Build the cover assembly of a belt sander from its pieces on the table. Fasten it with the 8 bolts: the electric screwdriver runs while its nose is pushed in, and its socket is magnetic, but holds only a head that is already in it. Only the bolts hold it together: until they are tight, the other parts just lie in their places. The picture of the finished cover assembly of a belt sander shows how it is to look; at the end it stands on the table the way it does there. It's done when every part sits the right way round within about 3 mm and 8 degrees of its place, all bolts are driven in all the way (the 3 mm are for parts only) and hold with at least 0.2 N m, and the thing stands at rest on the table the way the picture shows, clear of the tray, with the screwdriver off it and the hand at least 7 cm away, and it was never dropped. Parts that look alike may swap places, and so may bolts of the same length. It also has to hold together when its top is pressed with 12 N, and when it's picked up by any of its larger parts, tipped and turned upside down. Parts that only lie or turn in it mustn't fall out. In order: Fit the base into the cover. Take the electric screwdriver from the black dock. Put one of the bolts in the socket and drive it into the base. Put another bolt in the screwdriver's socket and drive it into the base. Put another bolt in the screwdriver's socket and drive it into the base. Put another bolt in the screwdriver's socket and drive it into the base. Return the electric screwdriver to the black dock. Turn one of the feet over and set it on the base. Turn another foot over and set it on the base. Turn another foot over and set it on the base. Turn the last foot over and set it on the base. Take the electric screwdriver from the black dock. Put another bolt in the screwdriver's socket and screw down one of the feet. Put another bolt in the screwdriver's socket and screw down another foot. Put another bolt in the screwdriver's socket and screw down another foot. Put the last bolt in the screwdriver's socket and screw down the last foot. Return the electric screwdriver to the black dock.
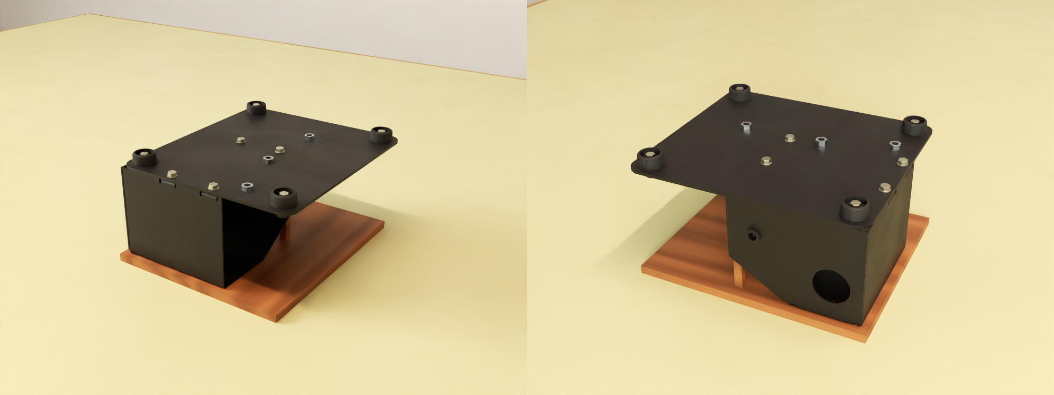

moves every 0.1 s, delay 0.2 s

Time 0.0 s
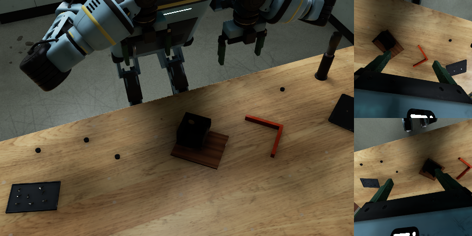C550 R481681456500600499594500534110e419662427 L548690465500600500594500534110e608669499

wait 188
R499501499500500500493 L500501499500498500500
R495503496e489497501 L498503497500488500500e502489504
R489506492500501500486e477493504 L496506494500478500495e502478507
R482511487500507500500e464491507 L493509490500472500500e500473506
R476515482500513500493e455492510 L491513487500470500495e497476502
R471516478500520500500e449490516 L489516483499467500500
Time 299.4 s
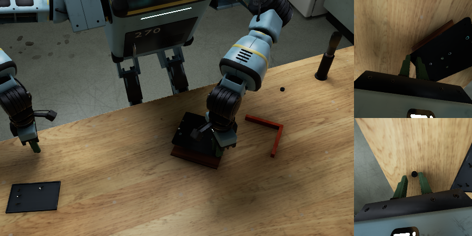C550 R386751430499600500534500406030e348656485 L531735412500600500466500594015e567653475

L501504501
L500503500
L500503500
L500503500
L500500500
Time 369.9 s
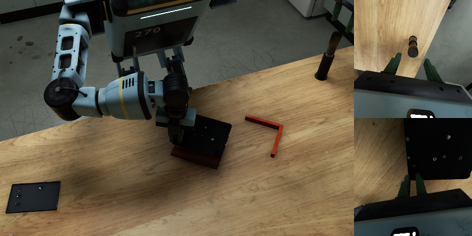C550 R500736424499600499598500482015e424693428 L642697515500600500458500591061e621668585

hold
R500497500
R500494500
R500489500500500500503
R500484500e500483497
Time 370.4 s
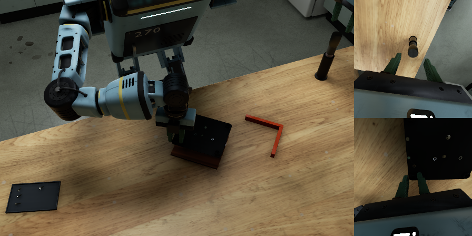C550 R500736424499600499598500482023e424693428 L642697515500600500458500591061e621668585

R498486499500505500500
R494494497500515500500e494491498
R489500495500522500500
R484501493500525500500
R479503492500527500503
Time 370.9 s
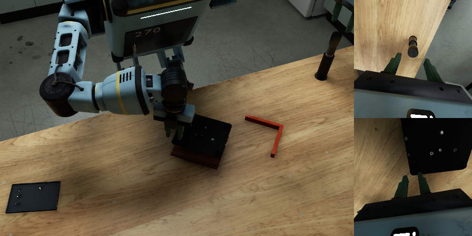C550 R499731424499600499596500472026e423687427 L642698515500600500458500591061e621668585

R473504490500529500500
R470503488500530500497
R468504487500531500500
R467504487500533500496
R468503488500533500500
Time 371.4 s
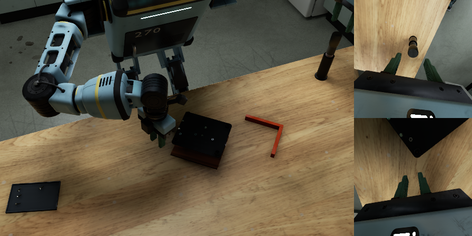C550 R484732418499600499565500424023e411689429 L642697515500600500458500591061e621669585

R468504488500534500500
R467504487500535500500
R467504487500536500500
R468504487500537500503
R468504487500537500500
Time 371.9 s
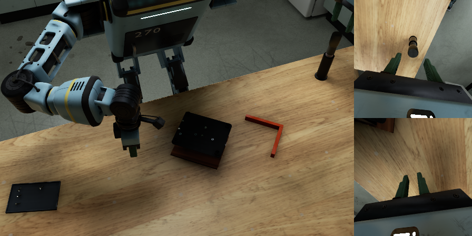C550 R468734412499600499512499401023e395690433 L642697515500600500458500591061e621669585

R467504487500538500495
R468504487500538500500e478495512
R469504486500538500500
R468504487500538500500
R467504487500537500500
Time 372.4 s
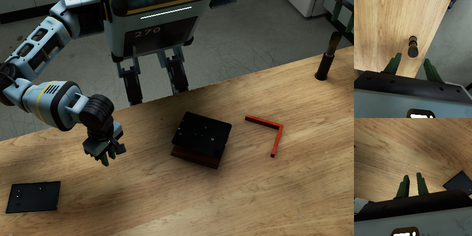C550 R448736405500600499437499422020e381689440 L642697515500600500458500591061e621668585

R467503487500537500500
R467504487500538500503
R468504487500537500497
R467504487500536501500
R467504487500535501500
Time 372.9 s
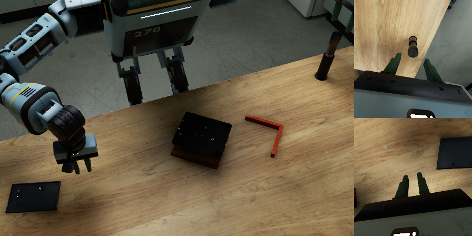C550 R430739398500600500401500483023e372688447 L642697515500600500458500591061e621668585

R468504488500535500500
R468504487500534500500
R468503487499533500500
R467503487499532500500
R468504487500530500503e494495504
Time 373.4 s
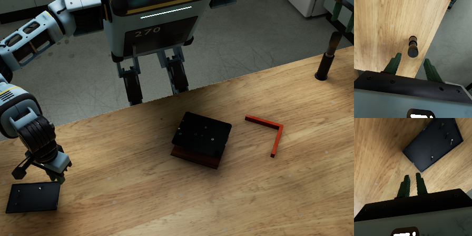C550 R412741392500600500412500548017e366687453 L642697515500600500458500591061e621668585

R468504487500529501497
R468503487500528501500
R468505487500526500500
R470509488500524500500
R477513491500518500500
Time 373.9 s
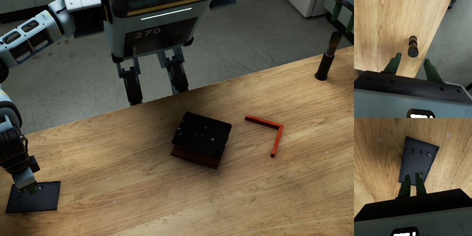C550 R395742386499600500447500585014e363685455 L642697515500600500458500591061e621669584

R485517494500510500500
R492517497
R497513499499501501503
R500508499
R500504500500500500496
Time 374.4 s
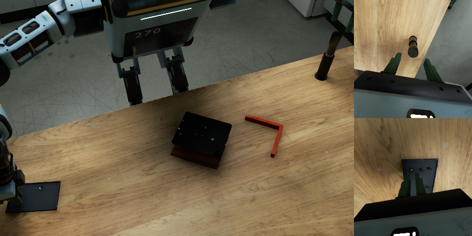C550 R384751382499600500473499596014e363687455 L642697515500600500458500591061e621669584

hold
hold
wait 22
L500504500
L500510500
L500519500
